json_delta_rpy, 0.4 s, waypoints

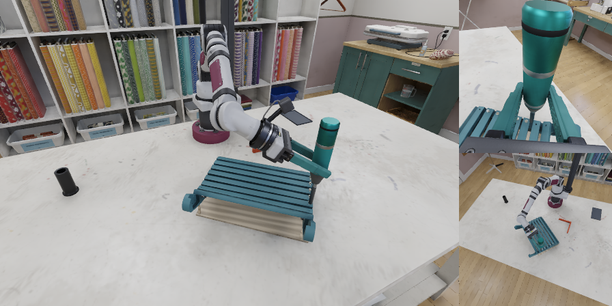R 610 41 227, 46 76 -46, 86 -52 0, 38. Camera 926 -336 564, -75 35 -56, 42 91 0

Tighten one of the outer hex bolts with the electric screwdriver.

{"arm": {"position": {"x": -3.0, "y": -2.6, "z": 1.9}, "rotation": {"roll": -0.1, "pitch": 0.2, "yaw": -11.6}, "grip": 0.00}}
